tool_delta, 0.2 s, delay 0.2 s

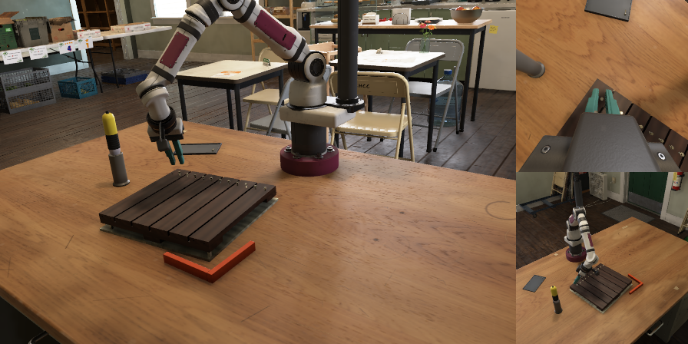R -244 421 1129, 3 86 51, 100 -3 0, 12. Camera 506, -3 38 92, 100 7 0

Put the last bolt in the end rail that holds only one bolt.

R524504510515486470500
